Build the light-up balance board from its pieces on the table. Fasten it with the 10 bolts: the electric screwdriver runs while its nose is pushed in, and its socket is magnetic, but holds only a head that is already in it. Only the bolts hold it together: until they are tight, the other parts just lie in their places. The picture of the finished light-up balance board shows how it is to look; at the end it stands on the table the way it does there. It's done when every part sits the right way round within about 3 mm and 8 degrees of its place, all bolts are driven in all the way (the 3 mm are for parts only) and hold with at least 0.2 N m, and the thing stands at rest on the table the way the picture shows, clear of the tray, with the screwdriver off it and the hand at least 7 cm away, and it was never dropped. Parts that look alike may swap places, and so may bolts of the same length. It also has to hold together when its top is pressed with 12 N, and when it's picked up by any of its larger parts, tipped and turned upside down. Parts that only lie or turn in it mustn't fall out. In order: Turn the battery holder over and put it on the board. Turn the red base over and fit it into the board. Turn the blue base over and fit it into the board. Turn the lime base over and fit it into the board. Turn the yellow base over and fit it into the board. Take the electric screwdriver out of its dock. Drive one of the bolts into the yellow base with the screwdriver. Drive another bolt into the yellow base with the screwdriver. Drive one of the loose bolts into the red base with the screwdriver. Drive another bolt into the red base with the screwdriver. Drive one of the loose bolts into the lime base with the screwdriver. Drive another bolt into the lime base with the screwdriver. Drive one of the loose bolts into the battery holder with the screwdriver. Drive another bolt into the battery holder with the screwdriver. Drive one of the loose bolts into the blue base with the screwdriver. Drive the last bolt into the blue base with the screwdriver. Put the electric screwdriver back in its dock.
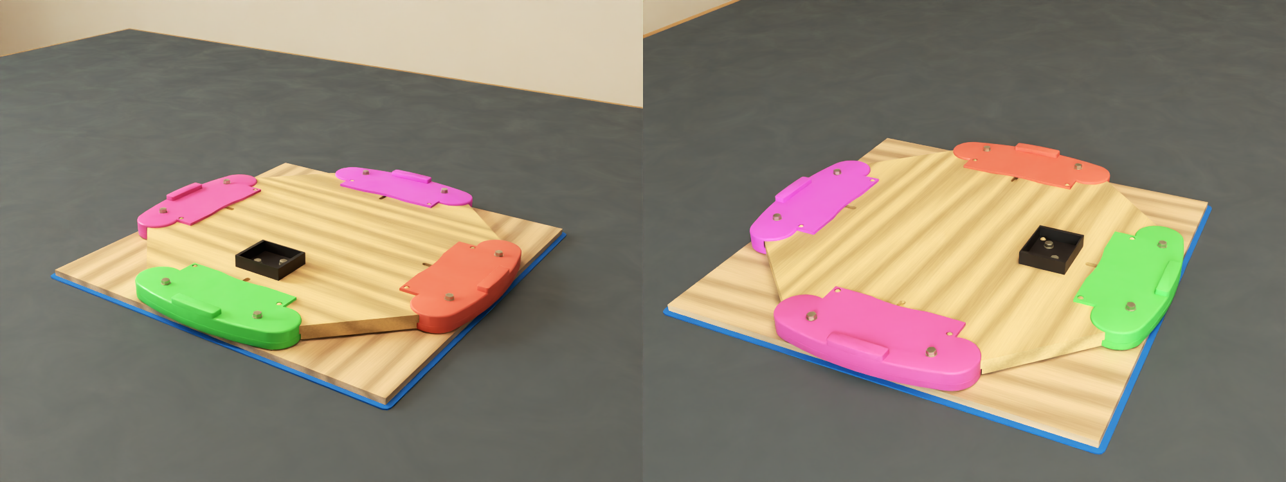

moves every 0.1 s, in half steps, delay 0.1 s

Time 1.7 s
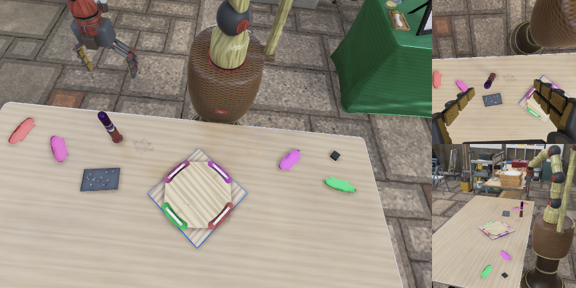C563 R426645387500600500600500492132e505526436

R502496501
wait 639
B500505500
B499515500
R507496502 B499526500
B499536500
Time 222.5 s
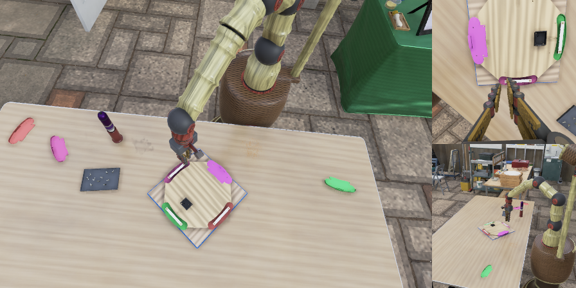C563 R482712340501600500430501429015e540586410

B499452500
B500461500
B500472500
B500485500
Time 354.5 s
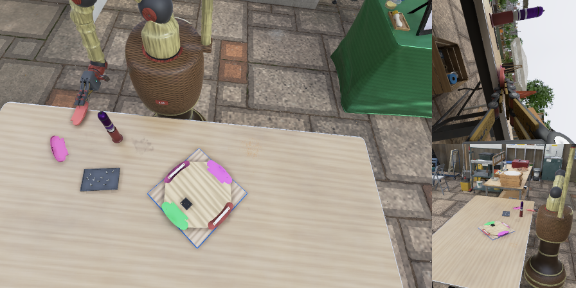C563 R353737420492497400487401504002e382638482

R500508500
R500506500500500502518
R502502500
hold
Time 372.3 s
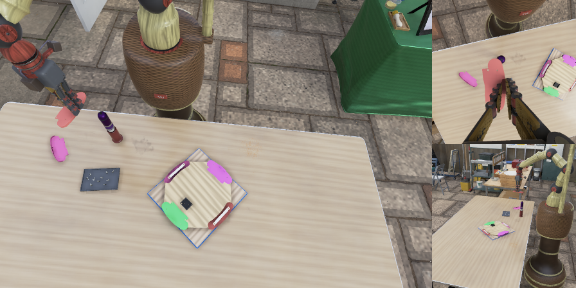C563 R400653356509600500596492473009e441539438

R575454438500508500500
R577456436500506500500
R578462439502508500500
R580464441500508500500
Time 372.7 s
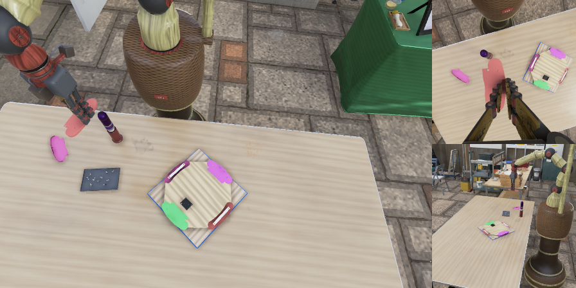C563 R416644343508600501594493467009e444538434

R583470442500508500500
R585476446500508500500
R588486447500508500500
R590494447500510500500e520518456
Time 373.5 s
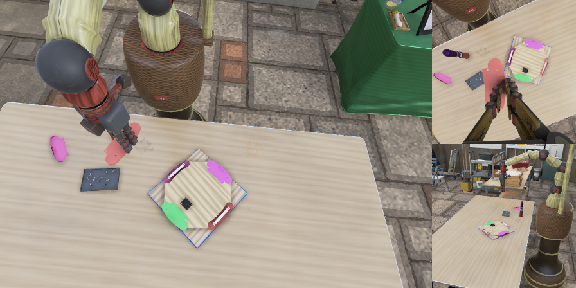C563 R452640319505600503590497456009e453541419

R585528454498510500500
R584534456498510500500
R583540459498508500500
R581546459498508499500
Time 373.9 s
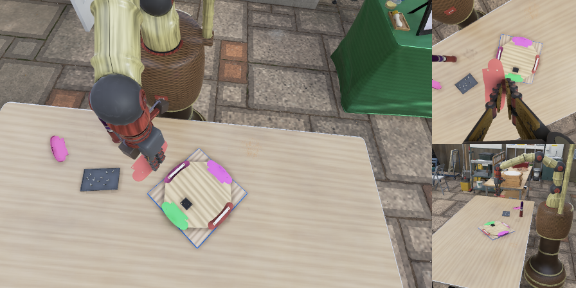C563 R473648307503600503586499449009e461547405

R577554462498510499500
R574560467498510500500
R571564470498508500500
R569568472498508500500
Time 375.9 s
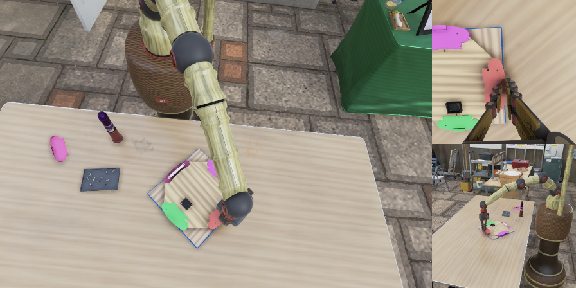C563 R527725284500600501571501430009e492605370

R497506503
hold
hold
hold
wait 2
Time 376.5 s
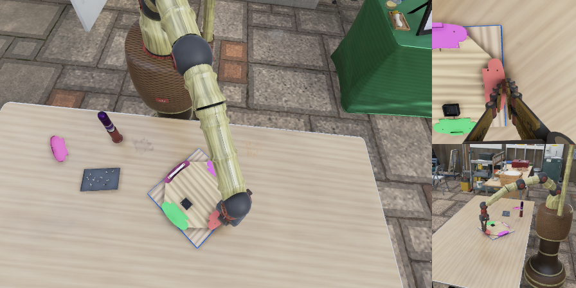C563 R526727284500600501571500430009e492606370

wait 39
R499498504500502498500
hold
R497500503
R496502501
R497504503
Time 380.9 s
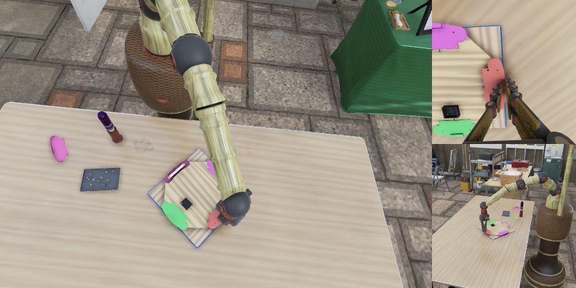C563 R527727284501600501571500429009e492606370

R499502502
R499500502
hold
R499498502
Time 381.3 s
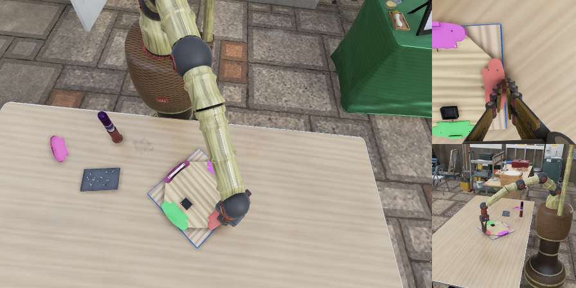C563 R526729284501600501571500429009e492607369

R499500504
hold
hold
hold
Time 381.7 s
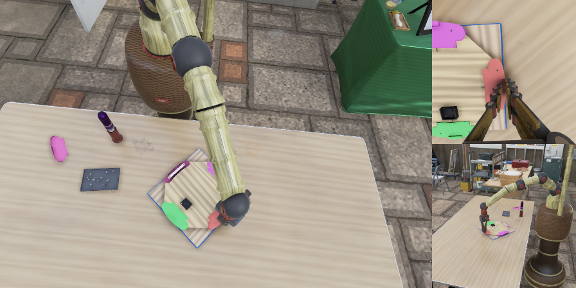C563 R526729284501600500571500430009e492608369

R497500505
hold
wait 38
R499498502
R499496502498500499500
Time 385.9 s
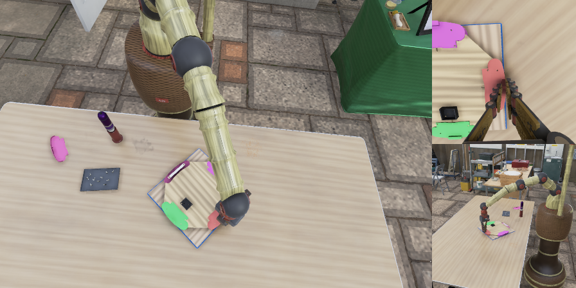C563 R526729284501600500571500430009e492608369

R499496502497500497500
hold
hold
hold
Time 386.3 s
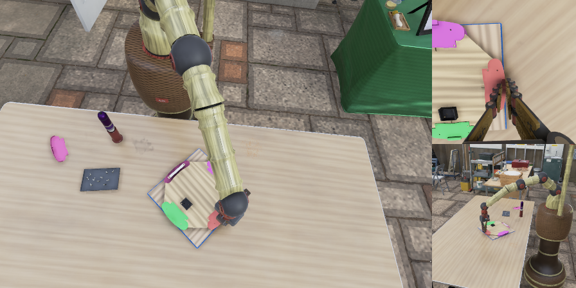C563 R526729284502600499571498430009e491607370

hold
hold
R499498502
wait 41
R499498502500500500506
hold
hold
hold
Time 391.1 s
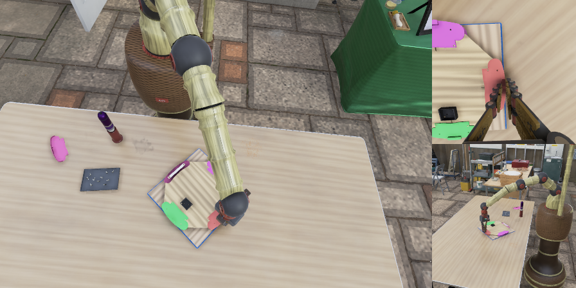C563 R526729284502600499571498430010e491607370

hold
hold
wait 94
R497494505
R497488505
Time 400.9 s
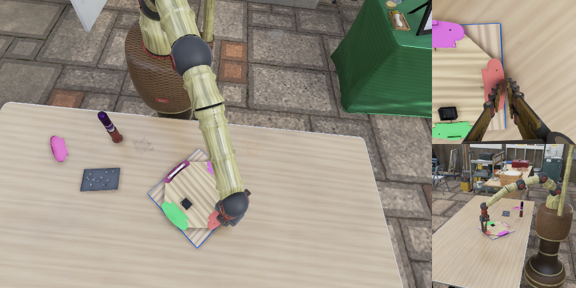C563 R526729284502600499571498430015e491607370

R493476506
R487462507500502498500
R472454511500508498500
R455458517500512500500
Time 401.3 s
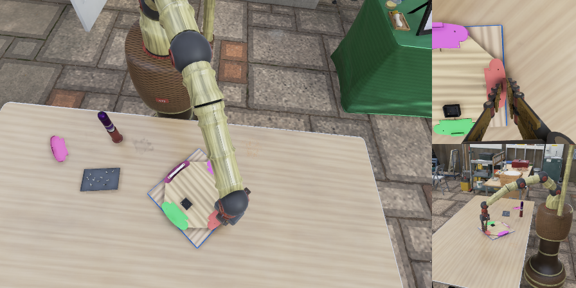C563 R525726284502600499571498429015e490603371

R434466525500518500500
R417478531500524500500
R406486536500526500500
R404492538500526502500
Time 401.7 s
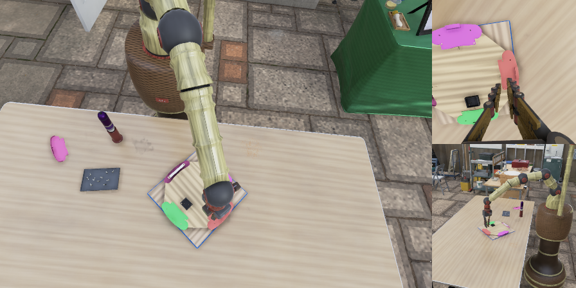C563 R513719289503600498561497421015e483592375

R404494538500528502500
R403494541500528502500
R403494541500528502500e456482521
R404494538500528500500
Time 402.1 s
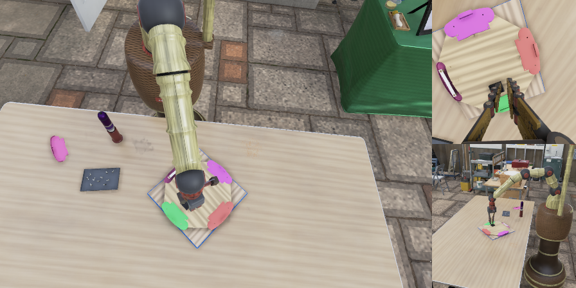C563 R492718297502600497544497410015e473584380

R406496538500526500500
R406494536499526502500
R405496540500528502500
R402492539500528502500
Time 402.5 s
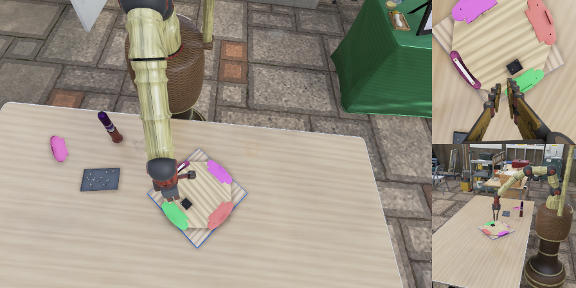C563 R473718305501600496525496403015e463579386

R401492539500528502500
R401494539499528502500
R403498541500528500500
R406496536500526500500
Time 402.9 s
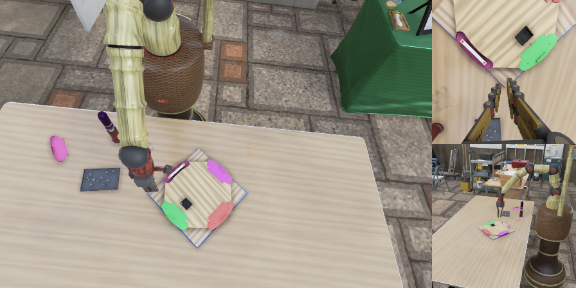C563 R449717314500600495502495400015e451573392

R404498536500526502500
R402500539499528502500e459502516
R401500539499528502500
R401500541500528502500
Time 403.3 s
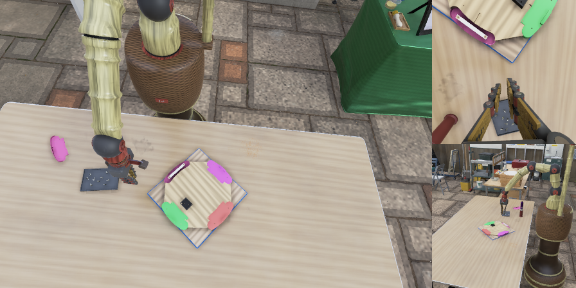C563 R432718320499600495485495401015e444572395

R402496537500528502500
R403500541500526502500
R403500541499526502500
R402500539499528502500
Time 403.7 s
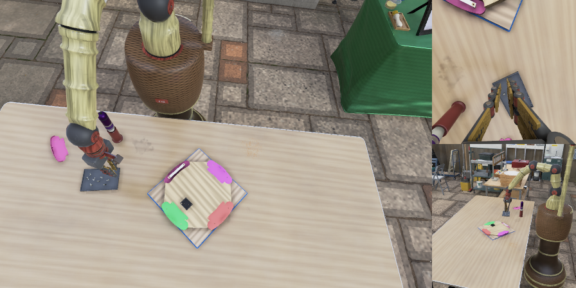C563 R411718328498600495465495406015e434571399

R402498539499528502500
R402498539500528502500
R403498541500528502500e456514515
R404498538499528502500
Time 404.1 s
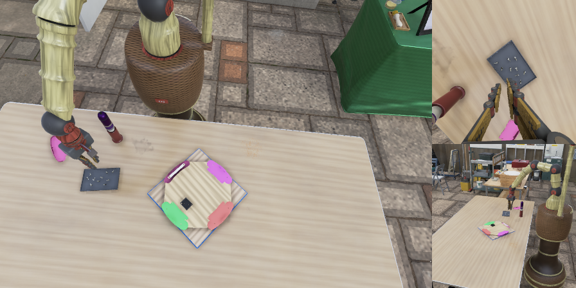C563 R388719338497600495445494417015e422572404

R406498538499526502500
R405494534499526502500
R404500536500528502500
R402504539500528502500
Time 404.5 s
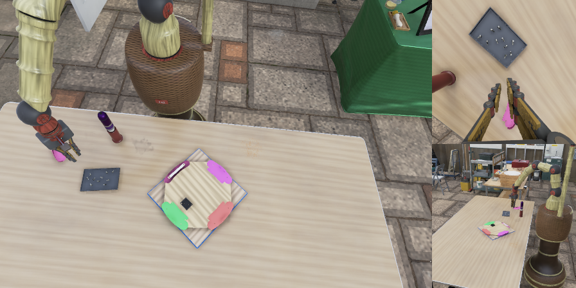C563 R370719345496600494431493428015e415573407

R404504538499526502500
R410506537499526504500
R421512532499524504500
R436522524500518502500
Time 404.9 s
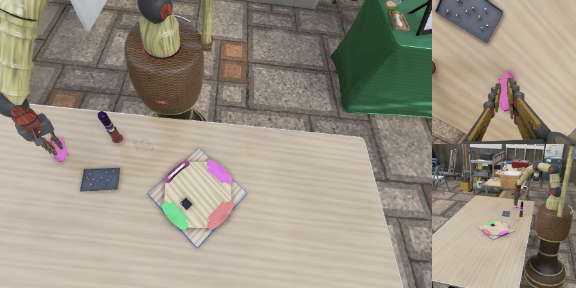C563 R349721352494600495418493443015e405577409

R456528515500512502500
R475530506
R490524502499502502500
R498514499
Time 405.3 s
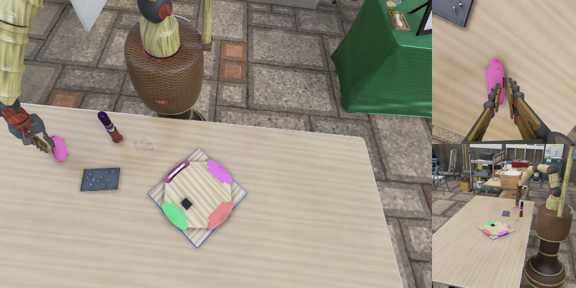C563 R339727356494600496413493451015e398583409

R500506500
R500500500
hold
R502496501
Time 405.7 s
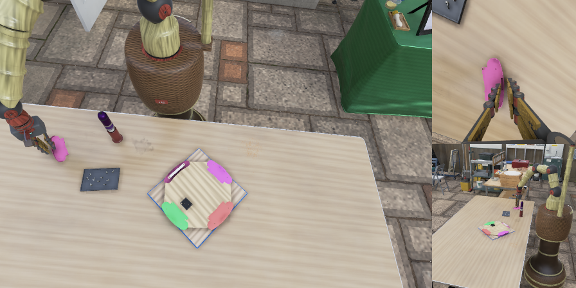C563 R338730356493600495413492452015e397585408

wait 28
R502498501
R502502500
R502506500
R502508500
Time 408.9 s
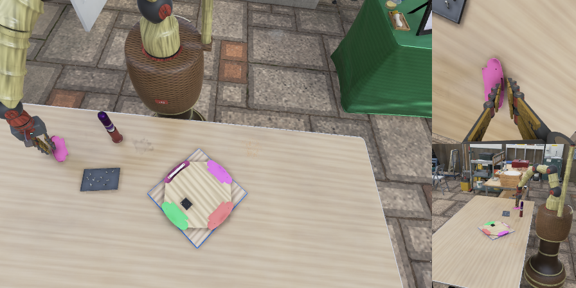C563 R338730355493600495413492452015e397586408

R502508500
R502506500
R500504502
hold
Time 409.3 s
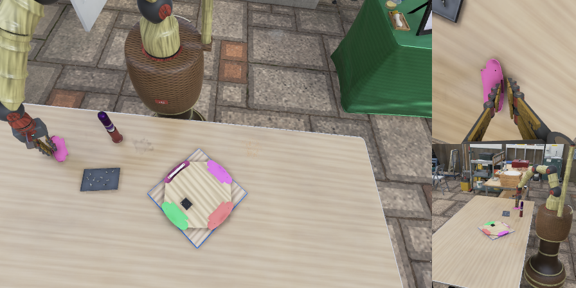C563 R338733355493600495413492452015e396587407

R500500502500500502485
hold
hold
R502500501500500500500
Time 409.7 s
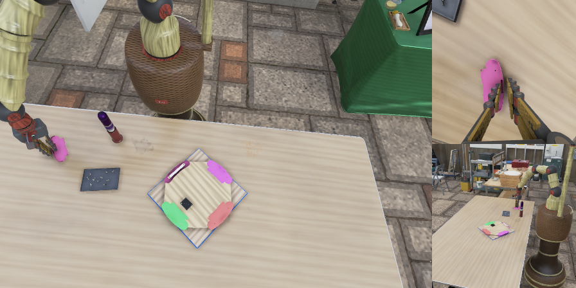C563 R338733355493600496413491452015e396587407

hold
hold
hold
hold
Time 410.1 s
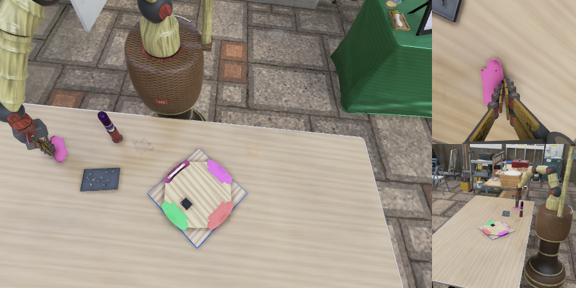C563 R338733355493600496413492452002e396587407

hold
hold
hold
hold
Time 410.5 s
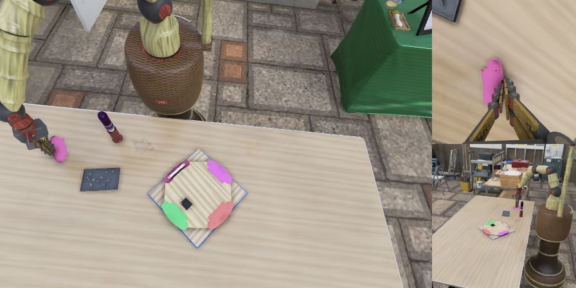C563 R338733355493600496413492452001e396587407

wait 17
R500496502
hold
hold
hold
hold
hold
hold
hold
R502488501
R502472501e497482497
R502454501e497464495
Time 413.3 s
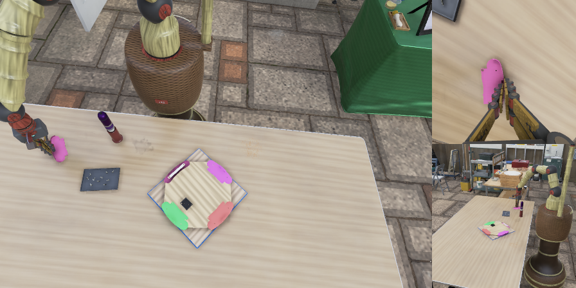C563 R338733355493600496413492452001e396587407

R500442500e494454493
R503448503e494458493
R503456503
R502472501e497480495
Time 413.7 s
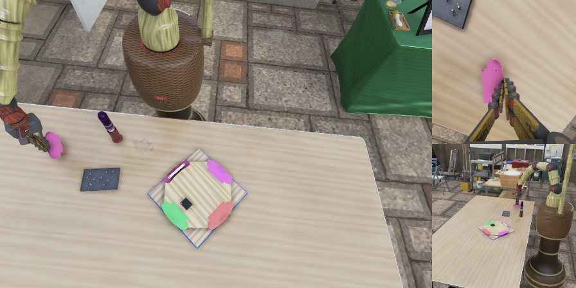C563 R338721355493600496413491452001e396575407

R503488503
hold
hold
R502494501
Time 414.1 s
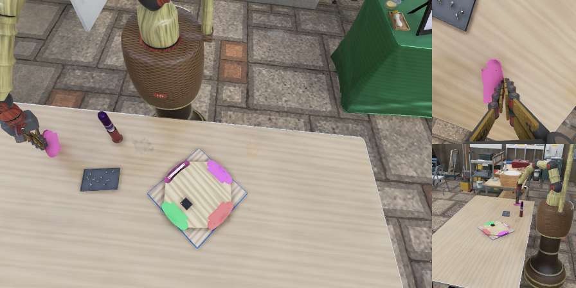C563 R338719355493600496413492452001e396574407

hold
hold
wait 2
R503496503500502500500
R503494512500504500500
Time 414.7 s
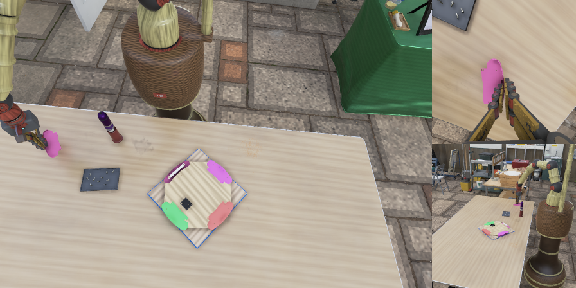C563 R338719355493600496413492452001e396574407

R506492523500506500500
R506488542500512500500
R506488558500518500500
R508488574500524500500
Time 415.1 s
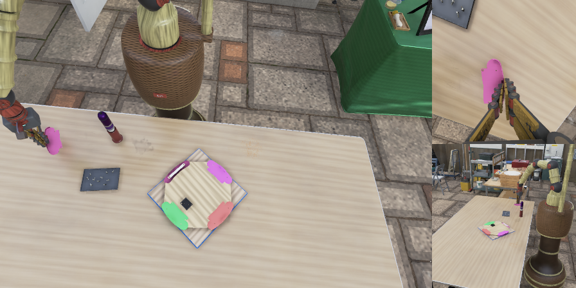C563 R339719360493600496410492456001e397571410

R511490586502528500500
R511494592502528500500
R511496592502528500500
R511502592502530500500
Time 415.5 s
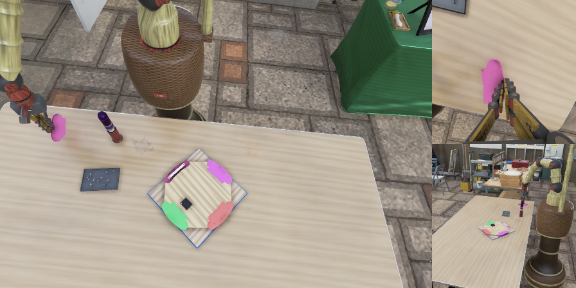C563 R340717379492600498403492476001e398565420

R511506592502530500500
R510514588500528500500
R508520581500524500500
R510530564502518500500
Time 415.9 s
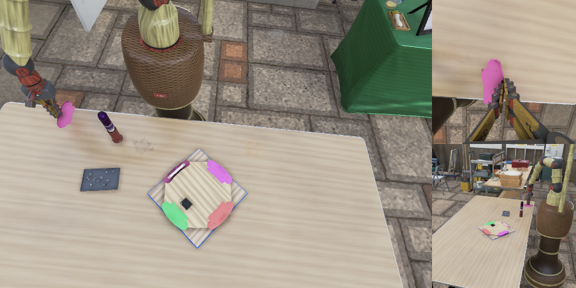C563 R342719396492600499400492495001e398563427

R509534545502514500500
R506536525
R503530512500504502500
R501522504
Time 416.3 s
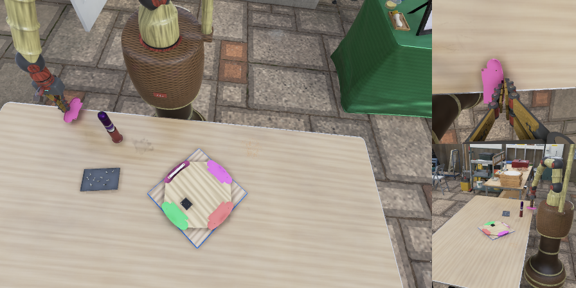C563 R343728406493600500400493506001e394568430

R500512502
R502504501
hold
hold
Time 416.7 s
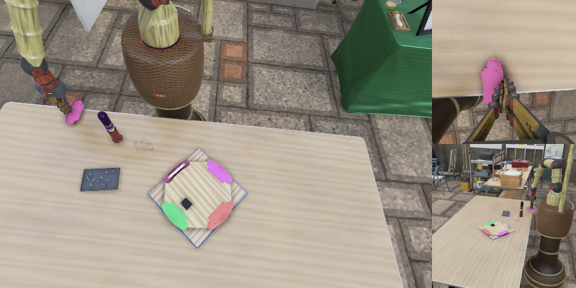C563 R343731406492600501401492506001e393570429

hold
R500496502
hold
hold
hold
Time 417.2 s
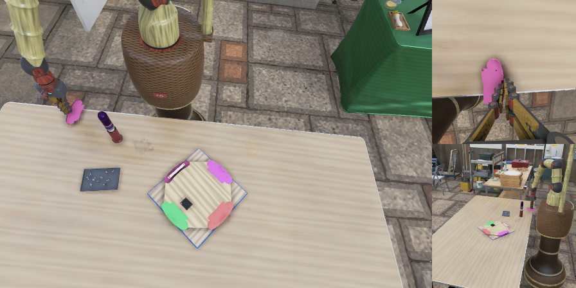C563 R343731406492600501401492506001e393570429

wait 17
R502500501498500499500
R500506502495500497500
R500508502
R500506502498500499514
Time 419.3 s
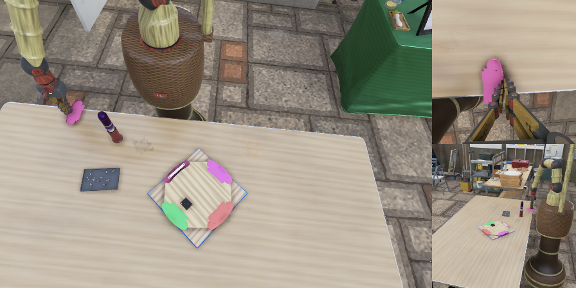C563 R343732406493600499400493506001e392570430

R502502501500500498508
hold
hold
hold
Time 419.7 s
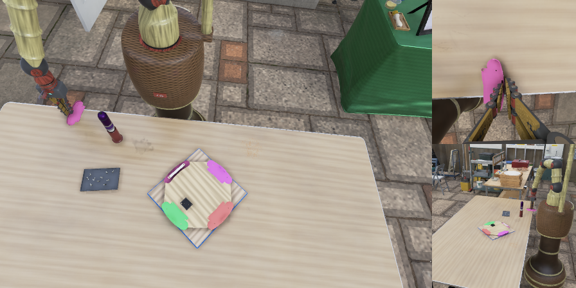C563 R343733406495600498400495506013e391571430

hold
hold
R500498502
hold
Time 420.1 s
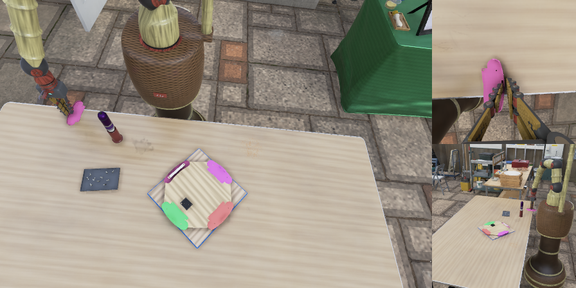C563 R343733406495600498400495506014e391571430

hold
hold
hold
hold
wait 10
